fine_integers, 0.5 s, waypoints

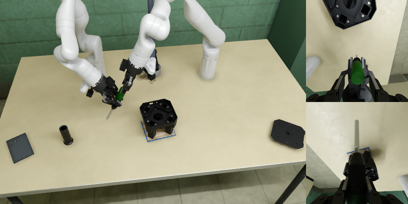R 431 -208 231, 10 57 -82, -98 18 0, 30. L 436 -168 321, -5 -41 -91, 99 -17 2, 50. Camera 1292 -143 1121, -68 7 -73, 12 99 -1
43058,-20817,23054,-16829,20080,5288,3025,43580,-16850,32072,21559,18155,-4512,4977

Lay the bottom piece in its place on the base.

43029,-20836,23143,-16821,20089,5266,40,43873,-15636,34746,21576,18182,-4524,4978
